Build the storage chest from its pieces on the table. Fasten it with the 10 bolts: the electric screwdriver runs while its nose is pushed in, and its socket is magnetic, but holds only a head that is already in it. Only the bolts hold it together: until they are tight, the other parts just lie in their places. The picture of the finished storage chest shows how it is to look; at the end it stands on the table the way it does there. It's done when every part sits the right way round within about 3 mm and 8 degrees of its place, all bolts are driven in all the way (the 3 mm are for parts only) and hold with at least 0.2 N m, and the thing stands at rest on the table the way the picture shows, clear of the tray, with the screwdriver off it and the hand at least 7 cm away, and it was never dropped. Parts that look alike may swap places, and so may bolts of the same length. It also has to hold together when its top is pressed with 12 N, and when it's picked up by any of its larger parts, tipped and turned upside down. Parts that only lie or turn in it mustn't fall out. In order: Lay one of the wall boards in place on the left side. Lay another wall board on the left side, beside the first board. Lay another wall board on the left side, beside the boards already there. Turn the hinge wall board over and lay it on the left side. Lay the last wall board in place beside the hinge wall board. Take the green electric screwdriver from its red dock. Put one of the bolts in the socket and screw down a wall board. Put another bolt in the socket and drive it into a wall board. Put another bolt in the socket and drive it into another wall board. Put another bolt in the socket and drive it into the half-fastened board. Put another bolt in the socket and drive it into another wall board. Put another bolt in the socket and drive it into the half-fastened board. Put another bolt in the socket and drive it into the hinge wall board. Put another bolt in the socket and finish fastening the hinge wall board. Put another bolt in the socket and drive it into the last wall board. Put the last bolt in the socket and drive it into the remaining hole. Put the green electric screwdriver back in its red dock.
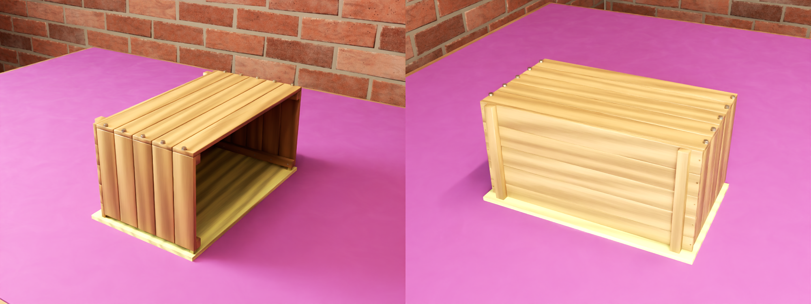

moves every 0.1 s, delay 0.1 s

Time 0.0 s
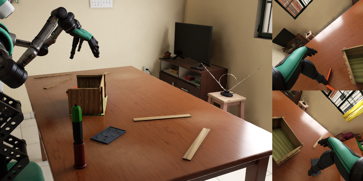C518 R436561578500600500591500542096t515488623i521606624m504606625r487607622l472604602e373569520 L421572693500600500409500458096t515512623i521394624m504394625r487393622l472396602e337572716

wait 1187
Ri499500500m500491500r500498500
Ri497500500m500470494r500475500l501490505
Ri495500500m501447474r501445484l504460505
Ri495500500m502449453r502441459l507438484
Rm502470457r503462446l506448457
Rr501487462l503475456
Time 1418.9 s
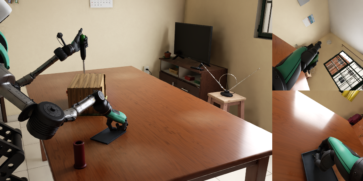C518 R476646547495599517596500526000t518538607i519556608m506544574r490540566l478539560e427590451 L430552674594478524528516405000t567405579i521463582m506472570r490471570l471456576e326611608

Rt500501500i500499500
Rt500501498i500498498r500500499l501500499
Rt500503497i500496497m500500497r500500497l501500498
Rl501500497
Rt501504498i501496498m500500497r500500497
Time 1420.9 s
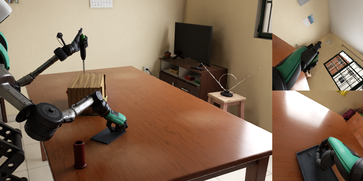C518 R477645542497598518599500513000t518540606i519553608m507545563r490543556l478542551e426590448 L430552674594478524528516405000t567405579i521463582m506472570r490471570l471456576e326611608

Rt500499500i500501500
hold
R500499499t500498500i500502500
Rt500497500i499504500m500499503r500499502l500499501
Rm500499507r500496504l501497503
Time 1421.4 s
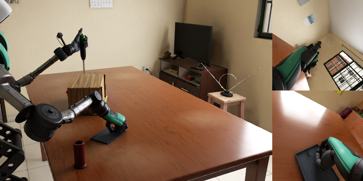C518 R477645541499598518600499509000t518539606i519554608m507545563r490543556l478542551e426590449 L430552674594478524528516405000t567405579i521463582m506472570r490471570l471456576e326611608

Rm500498507r500499505l500499504
Rr500499503l500499503
Rm500499504r500501505l500501504
Rm500500502l501499504
Rm500500502l501499504
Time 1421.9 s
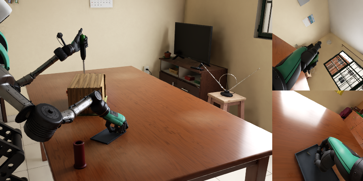C518 R477645541499598518600499509000t518536606i518558608m507542571r490541561l478540555e426590448 L430552674594478524528516405000t567405579i521463582m506472570r490471570l471456576e326611608

Rm500501502r500500502
hold
hold
Rr500499501
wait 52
R500499500 L500494499
R500498500 L500486499
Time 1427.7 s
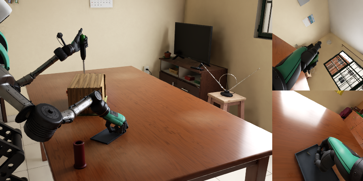C518 R477645541499598518600499509000t518536606i518558608m507543573r490540566l479539559e426590448 L430552674594478524528516405000t567405579i521463582m506472570r490471570l471456576e326611608

R500497500 L503479491500501500500e502492512
R500497499 L508476479499502500500
R500496499 L513477467500504501500e510495506
R500495499 L519482459500505501500e513498501
R500494500 L521486455500506501500
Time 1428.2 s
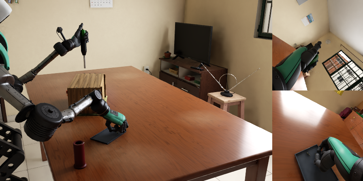C518 R477644541499598518600499509000t518536606i518558608m507543573r490540566l479539559e426590448 L433543666595478522525515404000t567405579i521463582m506472570r490471570l471456576e329608612

R500494500 L522485454500506501500e520500496
R499493500 L521485454500506501500e522499496
R498493500499501501500 L522483454500505500500e524497495
R497492500500502501500 L522483454500505500500
R496491502500502500500 L523484453500506501500e529496491
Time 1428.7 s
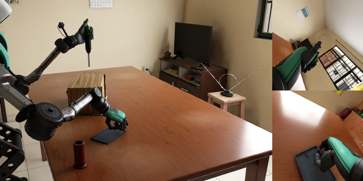C518 R477641541499598517600500508000t518536606i518558608m507543573r490540566l479539559e427589448 L444535642597478512516515402000t567405579i521463582m506472570r490471570l471456576e340608609

R495492501500503500500 L524486453500506501500e529496491
R495492502500503500500 L524486455501506501500
R496492502500504500500 L524485456500506501500
R495493502500504500500 L522484455500506501500e528490488
R494496502500504500500 L521483453500506501500e526484498
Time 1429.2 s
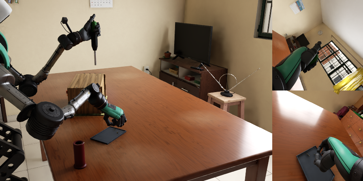C518 R475637542500598518600500503000t518536606i518558608m507543573r490540566l479539559e427589450 L457528619598478503506515401000t567405579i521463582m506472570r490471570l471456576e356606602

R494499502500503500500 L520484452500505501500e525479506
R495501502500503500500 L520485453500505501500e526477506
R498503501 L520484454500506501500e525473507
R499505501 L520484455500506501500e525470508
R499504500 L519486455501506501500e525474498
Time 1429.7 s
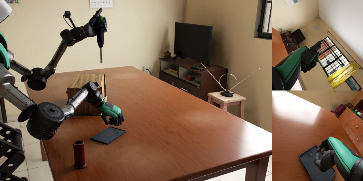C518 R473637543500598518600500497000t518536606i518558608m507543573r490540566l479539559e427590451 L468520594597478493497514401000t567405579i521463582m506472570r490471570l471456576e370595603

R499504499 L519487455501506501500
R500503499 L519485455500505501500e524484477
R499503499 L516487461500504501500
L510491471500503501500
R499501500 L505495484500503501500
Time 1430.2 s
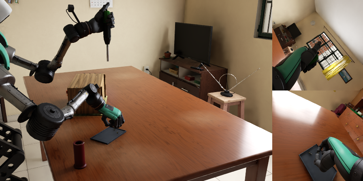C518 R473639543500598518600500497000t518536606i518558608m507543573r490540566l479539559e426591451 L478514571596478485488515402000t567405579i521463582m506472570r490471570l471456576e382585595

hold
R499500500
L499499500
hold
hold
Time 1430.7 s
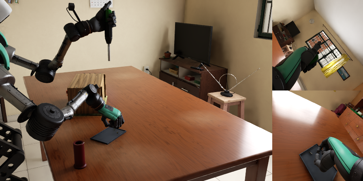C518 R472640543501598518600500497000t518536606i518558608m507543573r490540566l479539559e426591451 L479513567596478483485515402000t567405579i521463582m506472570r490471570l471456576e384584593

hold
hold
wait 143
R499502502500501500500
R499506507500502500500
R498509509499503500500
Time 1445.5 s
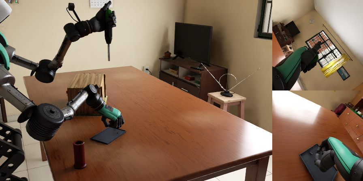C518 R472640543501598518600500496000t518536606i518558608m507543573r490540566l479539559e426591452 L479513566596478482485515402000t567405579i521463582m506472570r490471570l471456576e384584593

R499510509499503500500
R500509507500502500500
R500508504
R499506501500501500500
R500505500
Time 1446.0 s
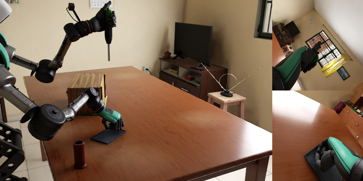C518 R472645547501599517600500493000t518536606i518558608m507543573r490540566l479539559e425594457 L479513567596478483485515402000t567405579i521463582m506472570r490471570l471456576e384584593

R500503500
hold
Rt500500501
hold
Ri500500501
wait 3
Ri500501500
Rt500499500
hold
hold
Rt499499501
hold
Ri499501501
hold
hold
Rt500500501i500499501
Rt500504500i500495500
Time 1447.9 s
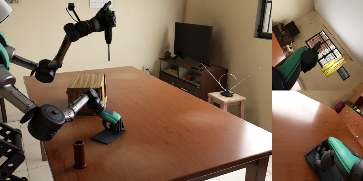C518 R472646547501599517600500492000t517537606i518558608m507543574r490540566l479539559e425594457 L479513567596478482485515402000t567405579i521463582m506472570r490471570l471456576e384584593

hold
Rt500504500i501495500
Rt500503500i500497500
Rt500499500i500499500
Rt501502498i501497498m500500499r500500499l500500499
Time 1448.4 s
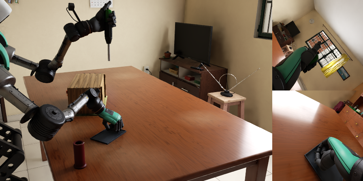C518 R472646547501599517600500492000t517540607i519553609m507543574r490540566l479539559e425594457 L479513567596478482485515402000t567405579i521463582m506472570r490471570l471456576e384584593

Rt501503497i501496497m500500497r500500497l500500497
Rl501500497
Rt500504498i500496498m500500497r500500497
Rm500500497r500500497l501501497
Ri501496498m500500497
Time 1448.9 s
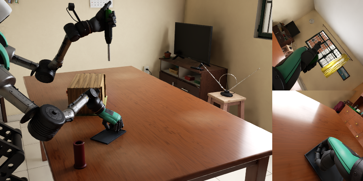C518 R472646547501599517600500492000t518540606i519553608m507543570r490540563l479539556e425594457 L479513567596478482485515402000t567405579i521463582m506472570r490471570l471456576e384584593

Rm500500497r500500497
Rm500500497r500500497l500500498
Rm500500497l500500498
Rm500500497r500501498
Rr499501498l500501499
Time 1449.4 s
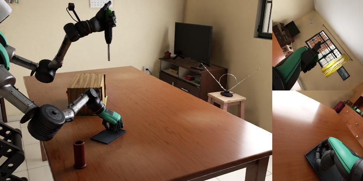C518 R472646547501599517600500492000t518540606i519553608m507544565r491540558l479540553e425594457 L479513567596478482485515402000t567405579i521463582m506472570r490471570l471456576e384584593

Rm500501498
Rr499501499l500501499 L500499499501501500500
R500495500l500501499e503496499 L500500498501502500500
R500487500501500500500r500502499 L500501496500503501500
R500477499504499499500 L500500495500504501500
R498470498508498497500 L499499494500505501500
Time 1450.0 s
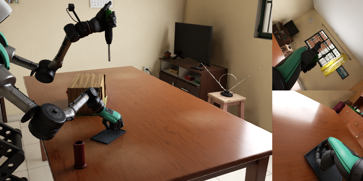C518 R472644547501598517600500492000t517540606i519553608m507545563r490542557l478542551e426593457 L480513566596478480483515403000t567405579i521463582m506472570r490471570l471456576e383584593

R497469496512497496500 L499500493500505501500
R497472493515497495500 L499500493500505500500e498500505
R499474492518496495500 L500500493501505500500
R500474493519496495500 L501500493501506501500
R499474493518496494500e490489467 L501500493500506501500
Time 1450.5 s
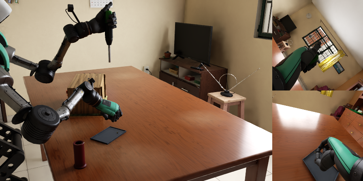C518 R472630546506592539600494497000t517540606i519553608m507545563r490543556l478542551e424590444 L480514562593478472475515404000t567405579i521463582m506472570r490471570l471456576e382585595

R497474494518496494500 L500500494500506501500
R497474494519496494500 L499500494500506500500
R496476495519496494500 L500501495501505500500
R497477495518496495500 L501501494501505501500
R498477496518496495500 L501500494500506501500
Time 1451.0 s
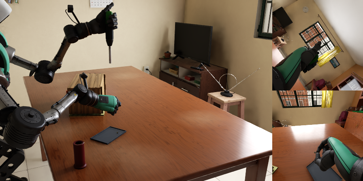C518 R471616544512573567599484500000t517540606i519553608m507545563r490543556l478542551e418586429 L480514559590478462465515408000t567405579i521463582m506472570r490471570l471456576e381586596

R498477496519497495500 L500499494500506501500
R497478498519497495500t501504499 L500500494501506501500
R498480500519498496500e484511494 L500500494501505500500
R499482502520499497500 L501500494500505500500e499498505
R500485504520500498500t501503498 L501501494500506501500
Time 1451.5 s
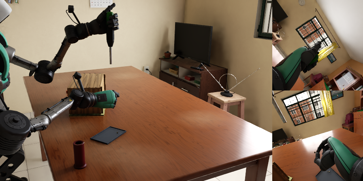C518 R470603543512547587597476499000t517540606i519553608m507545563r490543556l478542551e410586422 L480515555586478453456515412000t567405579i521463582m506472570r490471570l471456576e381586597

R500488507520501499500 L500501494501506501500
R501493512519502501500 L500501494501506501500
R502498516519504503500 L500501493500506500500
R503500520519506505500 L500500494500505500500
R503502522518507506500e465540554 L500501495501505501500
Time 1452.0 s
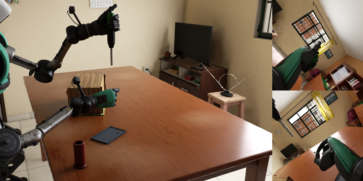C518 R470597548514515598597478489000t518540606i519552608m507545563r490543556l478542551e397605432 L481516551580478445447515417000t567405579i521463582m506472570r490471570l471456576e380585599

R502501522517508506500 L500500496501504501500
R501500520516508506500 L500500497501503501500
R501497517515508506500 L500500497500503500500
R501496513512508505500 L500500497500503500500
R500497508508506504500
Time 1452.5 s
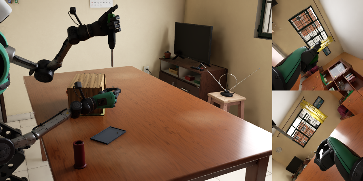C518 R472596559527488596596494473000t518540606i519552608m507545563r490543556l478542551e378621461 L481517549576478439441515420000t567405579i521463582m506472570r490471570l471456576e380585600

R500498504
hold
hold
hold
hold
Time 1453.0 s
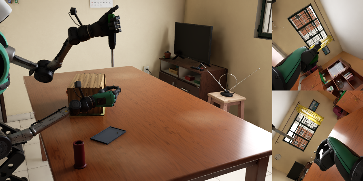C518 R473595561532482593595500467000t518540606i519552608m507545563r490543556l478542551e372622471 L481517549576478438440515421000t567405579i521463582m506472570r490471570l471456576e379585600

hold
hold
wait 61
L500503501501496500500
R500499500501500501500 L500508504501492500500e499506494
R500499500502500502500 L502514505501488501500
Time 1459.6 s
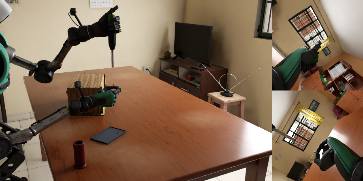C518 R473595561532482593595500467000t518540606i519552608m507545563r490543556l478542551e372622471 L481518549578478441443515419000t567405579i521463582m506472570r490471570l471456576e379586599

R499499500502500502500 L503516506501485501500
R499499500502500501500 L503521505501484500500
R499499500502500501500 L502525504501484500500e497513483
L502526502500489500500
L502524501500495500500
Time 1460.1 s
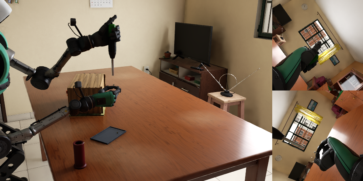C518 R473595561533480592594504467000t518540606i519552608m507545563r490543556l478542551e371622472 L483529553590479462465516408000t567405579i521463582m506472570r490471570l471456576e378592592

L501519500
L500513500
L500507500
R500498499
hold
